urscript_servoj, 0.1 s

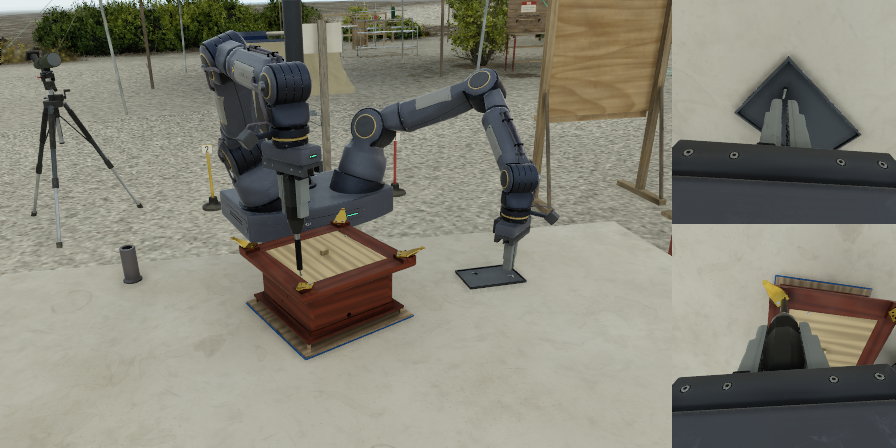R joints -1 38 -3 56 -18 86 72, 583 -284 311, 1 1 -100, -95 -31 -1, 31. L joints 30 58 31 78 -55 59 -135, 552 295 37, -2 -2 -100, 40 -92 1, 5. Torso joints 514. Base. Camera 1470 -656 659, -83 42 -37, 47 88 -3
servoj([-0.0258, 0.6639, -0.0481, 0.9750, -0.3154, 1.4995, 1.2646]) # right
rq_move(182) # right
servoj([0.5288, 1.0081, 0.5377, 1.3640, -0.9582, 1.0286, -2.3616]) # left
rq_move(244) # left
set_torso([0.514])
set_base([0.000, 0.000, 0.0000])

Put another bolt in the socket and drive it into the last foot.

servoj([-0.0271, 0.6629, -0.0477, 0.9739, -0.3149, 1.5020, 1.2649]) # right
rq_move(205) # right
servoj([0.5280, 1.0230, 0.5388, 1.3529, -0.9720, 1.0333, -2.4202]) # left
rq_move(238) # left
set_base([0.000, 0.000, -0.0001])
